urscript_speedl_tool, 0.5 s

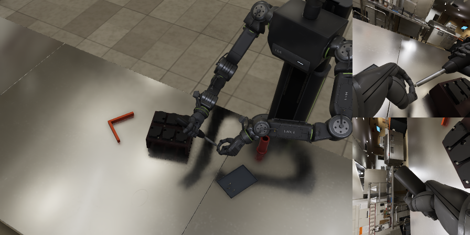R 52 1096 844, 1 -33 -94, -75 62 -22, 0, tips 30 55 86, 16 30 59, 5 28 59, -7 25 56, -18 25 53. L 169 1222 871, -76 52 38, 30 -23 93, 0, tips 14 -34 90, 16 -44 91, 5 -37 57, -8 -34 51, -18 -34 46. Base. Camera 1326, 0 76 65, 100 0 0

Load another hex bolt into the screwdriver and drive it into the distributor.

speedl(in_tool([0.000, 0.000, 0.000, 0.00, 0.00, 0.00]), a=5) # right
rq_move(255) # right
set_thumb([0.000, 0.001, -0.002]) # right
set_index([0.000, 0.000, 0.000]) # right
set_middle([0.000, 0.000, 0.000]) # right
set_ring([0.000, 0.000, 0.000]) # right
set_little([0.000, 0.000, 0.000]) # right
speedl(in_tool([0.006, 0.000, 0.003, 0.00, 0.00, 0.00]), a=5) # left
rq_move(255) # left
set_thumb([0.000, 0.000, 0.000]) # left
set_index([0.000, 0.000, 0.000]) # left
set_middle([0.000, 0.000, 0.000]) # left
set_ring([0.000, 0.000, 0.000]) # left
set_little([0.000, 0.000, 0.000]) # left
set_base([0.000, 0.000, 0.000])
